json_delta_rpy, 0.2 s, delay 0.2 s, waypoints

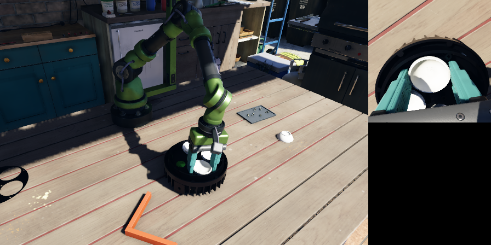R 458 -7 76, -3 -11 -99, -36 -93 11, 59. Camera 861 -393 590, -66 51 -55, 59 80 4

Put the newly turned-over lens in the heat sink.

{"arm": {"position": {"x": -0.8, "y": -4.4, "z": -2.0}, "rotation": {"roll": 5.4, "pitch": -2.3, "yaw": -0.1}, "grip": 0.57}}
